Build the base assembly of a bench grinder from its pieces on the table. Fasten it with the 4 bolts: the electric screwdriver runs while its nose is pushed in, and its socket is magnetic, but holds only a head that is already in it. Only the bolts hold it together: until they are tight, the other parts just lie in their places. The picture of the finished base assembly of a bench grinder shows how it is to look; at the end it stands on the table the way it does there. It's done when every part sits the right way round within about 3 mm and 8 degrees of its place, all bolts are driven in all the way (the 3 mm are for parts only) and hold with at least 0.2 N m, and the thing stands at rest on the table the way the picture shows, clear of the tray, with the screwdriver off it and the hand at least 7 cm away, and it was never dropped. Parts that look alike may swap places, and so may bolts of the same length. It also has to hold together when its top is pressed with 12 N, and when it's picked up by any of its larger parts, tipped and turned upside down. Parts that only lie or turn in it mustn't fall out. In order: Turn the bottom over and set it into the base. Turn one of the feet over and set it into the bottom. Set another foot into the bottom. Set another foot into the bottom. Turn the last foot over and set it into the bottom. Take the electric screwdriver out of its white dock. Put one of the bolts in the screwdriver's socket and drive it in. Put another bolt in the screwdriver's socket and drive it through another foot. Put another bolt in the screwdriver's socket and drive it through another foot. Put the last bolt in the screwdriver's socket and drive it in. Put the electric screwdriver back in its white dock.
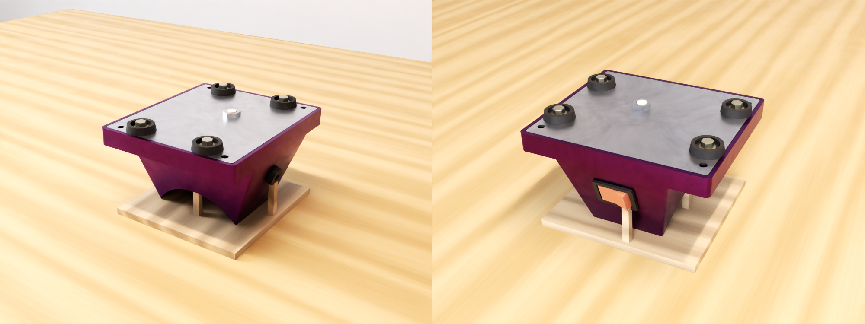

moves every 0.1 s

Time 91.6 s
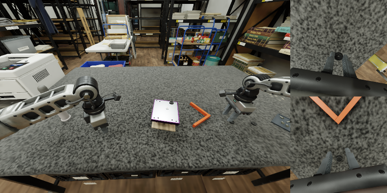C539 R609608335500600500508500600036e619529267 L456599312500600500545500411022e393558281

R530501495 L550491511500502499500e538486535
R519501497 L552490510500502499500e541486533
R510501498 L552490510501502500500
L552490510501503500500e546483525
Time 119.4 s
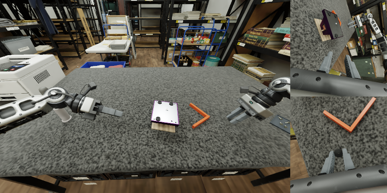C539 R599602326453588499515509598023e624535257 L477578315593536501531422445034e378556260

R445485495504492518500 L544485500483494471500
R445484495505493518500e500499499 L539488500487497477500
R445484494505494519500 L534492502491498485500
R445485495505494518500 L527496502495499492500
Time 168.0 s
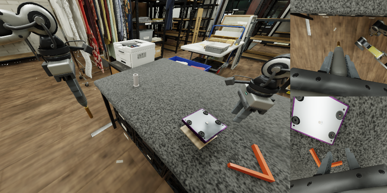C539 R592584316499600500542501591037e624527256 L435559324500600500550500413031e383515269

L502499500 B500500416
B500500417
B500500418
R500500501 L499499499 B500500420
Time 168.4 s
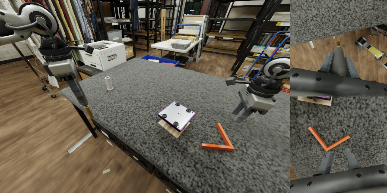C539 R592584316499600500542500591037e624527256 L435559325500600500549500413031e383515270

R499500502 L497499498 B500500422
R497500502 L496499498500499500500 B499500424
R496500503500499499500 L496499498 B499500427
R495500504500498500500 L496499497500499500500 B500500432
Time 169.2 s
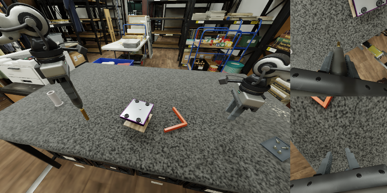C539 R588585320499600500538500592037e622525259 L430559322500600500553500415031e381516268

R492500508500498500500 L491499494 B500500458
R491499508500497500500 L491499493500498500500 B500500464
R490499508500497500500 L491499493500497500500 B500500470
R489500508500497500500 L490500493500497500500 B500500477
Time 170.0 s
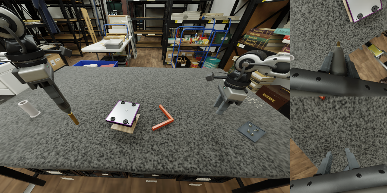C539 R579585328499600499530501595037e618521267 L422560316500600500560500420031e377518262

R492500505 L494499495500498500500
R496500503 L496499497
R498500502 L498499498
hold
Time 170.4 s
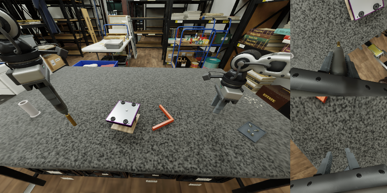C539 R577585329499600499529501596037e617520269 L420560314500600500561500421031e375519260

hold
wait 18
R501500500500501500500
R504501499500505500500
R508503498500511500500
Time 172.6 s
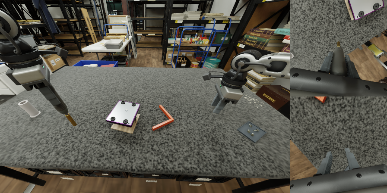C539 R578585329499600500532501595037e617520269 L420560314500600500561500421031e375519260

R514507497500519500500
R520510496500527500500
R526511495500535500500
R529512495500539500473
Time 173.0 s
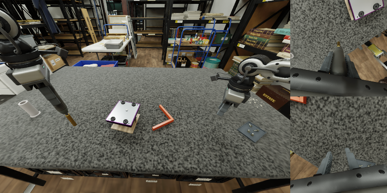C539 R586589327499600500566501575037e620523264 L420560314500600500561500421031e375519260

R530512495500540500500
R529512496500541500500
R529512496500541499500
R530513496499541499500
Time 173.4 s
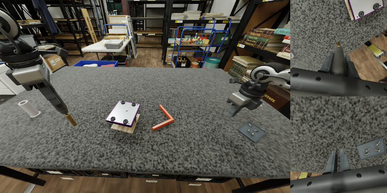C539 R599594325499600500597501523009e623527258 L420560314500600500561500421031e375519260

R531513496500541500500
R531513496500541500500
R531513496500541500500
R530513497500541500500
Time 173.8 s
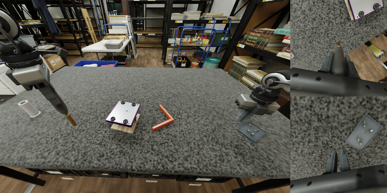C539 R612600324499600499592501462009e625530254 L420560314500600500561500421031e375519260

R530513496500541499500
R530512496500541499500
R530512496500541500500
R529512496500540500500
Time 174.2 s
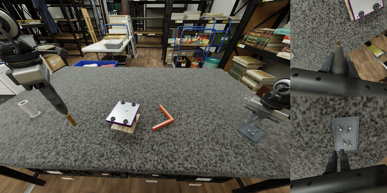C539 R625606322499600499552500415009e625532252 L420560314500600500561500421031e375519260

R528511497500536499500
R524509497500531499500
R517507498500523500500
R510504499500514500500
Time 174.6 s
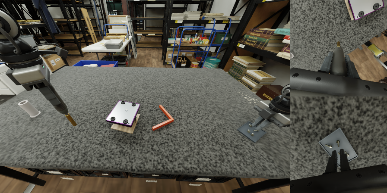C539 R636610320500600499508499400009e625533253 L420560314500600500561500421031e375519260

R504502499500507500500
hold
hold
hold
hold
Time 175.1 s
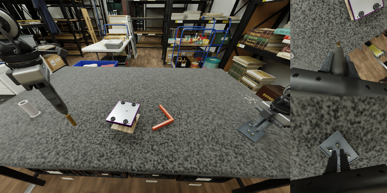C539 R637610320500600499502499400009e625533253 L420560314500600500561500421031e375519260

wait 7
R500501500
hold
R500500500
hold
hold
hold
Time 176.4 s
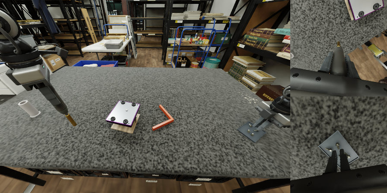C539 R637610320500600499502499400009e625534253 L420560314500600500561500421031e375519260

R501502500501501500500
R501506500501503500500
R501510499500504500500
R502511500500504499500
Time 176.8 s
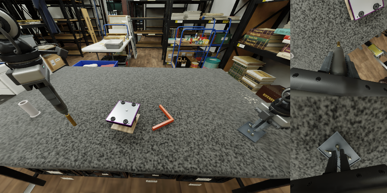C539 R637613320500600500498500400009e625534253 L420560314500600500561500421031e375519260

R502511500500503499500
R501509500
R500506500
R500503500
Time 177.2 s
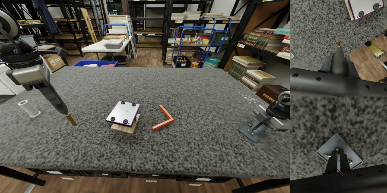C539 R638617320500600500496500400009e625535254 L420560314500600500561500421031e375519260

hold
hold
R500501500500500500491
hold
hold
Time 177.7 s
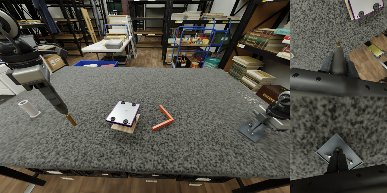C539 R638617320500600500496500400004e625535255 L420560314500600500561500421031e375519260

hold
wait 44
R500499500 L503497500
R500498500 L509495501
R499495500500500501500 L518491503
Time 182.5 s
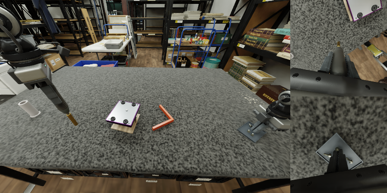C539 R638616320500600500496500400004e625535254 L423558315500600500561500421031e376519261

R498492500500499501500 L528487506
R493489501500494502500 L537484507
R485488502501488505500 L543483506
R474489503502479509500 L547485506
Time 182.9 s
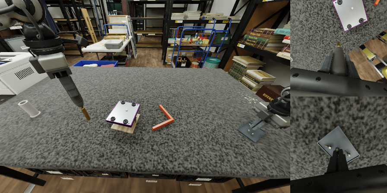C539 R634612321496600500505501400004e625534253 L437553317500600500561500421031e384513271

R464491504503471512500 L550488508e531481528
R457492505504467513500 L552490510
R453493505507465514500 L553490510
R451493505509464515500 L552491510
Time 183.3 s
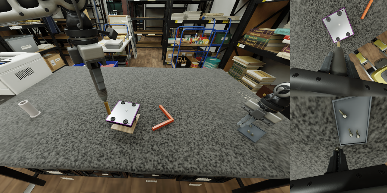C539 R613608323474597501555516418004e625534253 L462548322499600500561500421031e399506284

R451493504511464515500 L551491511
R450493504514464515500e498499506 L551491511e545488518
R450494505516465516500 L551491510
R450493505518466515500 L551491509
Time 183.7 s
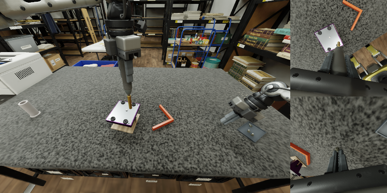C539 R592605325452588501581545462004e624534256 L485544326500600500561500421031e419501292

R450493504519467515500 L551492509
R451492504521468515500 L550494508
R452492505523470515500 L547496509
R452492505525472515500 L540499508
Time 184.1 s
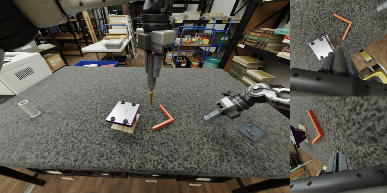C539 R570602327433575501573565519004e623536260 L506542330500600500561500421031e441500296

R452492505527473515500 L531504507
R451491504529474515500e494507513 L519507504
R452490504530476515500 L509508502
R453490505531478515500 L502506501
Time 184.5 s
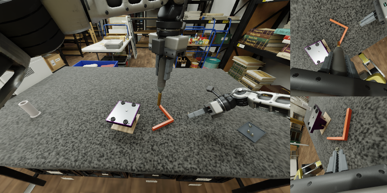C539 R549598329418557502542558569004e620540265 L513546331500600500561500421031e451502297

R453491506532479515500 L500503500
R453490507534481515500 L500500500
R453490507535484515500
R456490506534487514500e487520515
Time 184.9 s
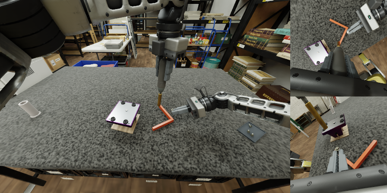C539 R528594332407536502510521597004e615548272 L513546331500600500561500421031e451503297

R460491505533489513500
R467493503528491511500
R475496501520494508500
R485498500512497505500
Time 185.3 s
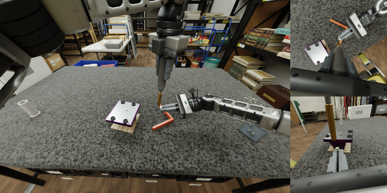C539 R515590333402522501498485599004e609556277 L513545331500600500561500421031e451502297

R493499500506499502500
hold
hold
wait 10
L501501501
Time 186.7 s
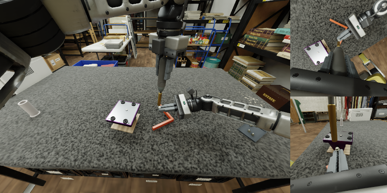C539 R514590333402521502498482598004e609557277 L513545331500600500561500421031e451502297

L503504502
L504506503
L503507503
L502506502
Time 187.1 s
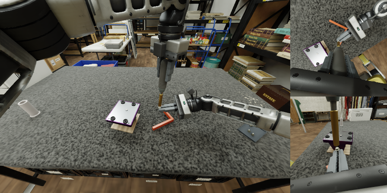C539 R514590333402521502498482598004e609557277 L515548333500600500561500421031e453504297

R500499500 L500505501
L500503500
L500502500
L500501499
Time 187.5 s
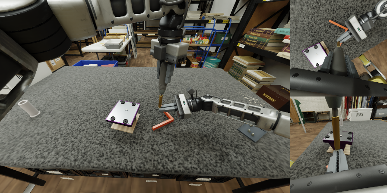C539 R514590333402521502498482598004e609557277 L515550333500600500561500421031e453505297

L500501498
L500500498
L500500498
R500499500500500501500 L500500498
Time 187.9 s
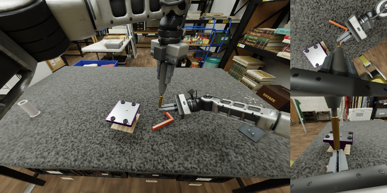C539 R514590333402521501498482598004e609557277 L515550332500600501561501421031e452504297

R500499500498500501500 L500500498
R500499499495500501500
R500499499493500500500 L500501499
R499499498491500500500 L500501500
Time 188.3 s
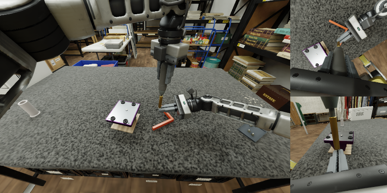C539 R514590333402521500497488599004e609557278 L515550332500600501561501421031e452504297

R499499498490500500500 L500501501
R500499499492500500500 L500502501
R500499499495500501500
R499498499497500501500 L500503500
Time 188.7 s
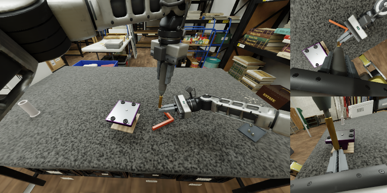C539 R514591332402521498497499600004e608556278 L515550332500600500561500421031e453505297

L500504500
R500498500 L501504500
L501504500
hold
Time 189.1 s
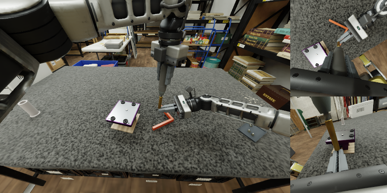C539 R514591332402521497498501600004e608556278 L515551332499600500561501421031e453505298

hold
hold
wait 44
R499499500500500500520
L500501500
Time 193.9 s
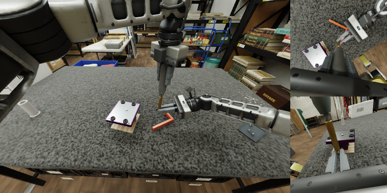C539 R514590332402521497497500600023e608556279 L515552332499600500561500421031e453505298

L500500500
R501502500500500500500 L499497501
hold
L500498500
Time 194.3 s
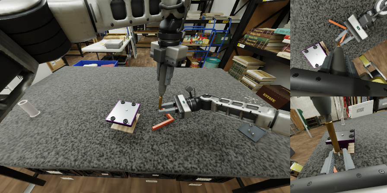C539 R514590332402520497497500600024e608556279 L515551332500600500561500421031e452505298

hold
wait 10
R501499499 L500498500
R503499499 L500496500
R506498500 L500493500
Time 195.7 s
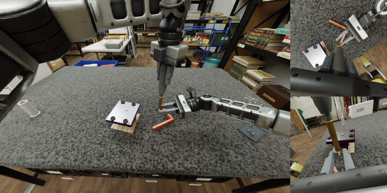C539 R514590332402521497497500600024e608556278 L515551332500600500561500421031e453505298

R509498500 L500490500
R507497500 L496489502
R502497500500500500486 L489490505
R490496500 L477493509
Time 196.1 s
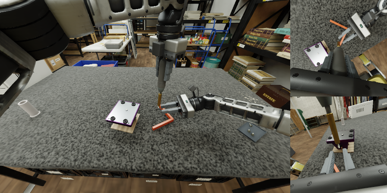C539 R517589332402521497497500600024e609555277 L513547334500600500561500421031e452504297

R477496500500500499500 L466498513e473496502
R464496499 L458503517
R455497498500500498500 L455505519
R453497497e479500522 L456507519
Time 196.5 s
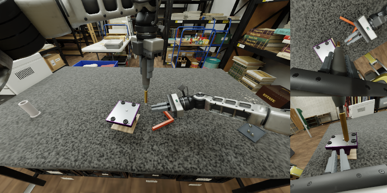C539 R503588332403522497497501600009e604557283 L496548340500600500561500421031e438504298

R454497498500500499500 L461508517
R459500499500500499500 L471508513
R465503500 L481507509
R474505500 L490506505
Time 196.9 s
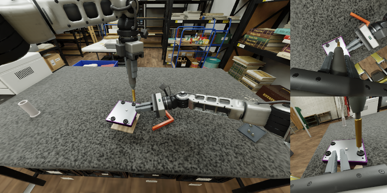C539 R485588331403524497497501600009e594557291 L483552346500600500561500421031e430507298

R482507500 L496505502
R489506500 L499503500
R493505500500500499500
R497503500
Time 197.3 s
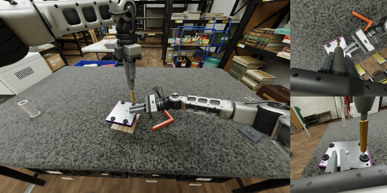C539 R479590331403524497497501600009e589559293 L482554347500600500561500421031e429508298

L501499500
R500500500
hold
hold
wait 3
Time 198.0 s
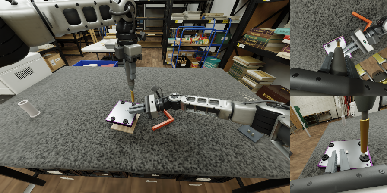C539 R478591332403524497497501600009e589559294 L482554347500600500561500421031e429508298

hold
hold
hold
hold
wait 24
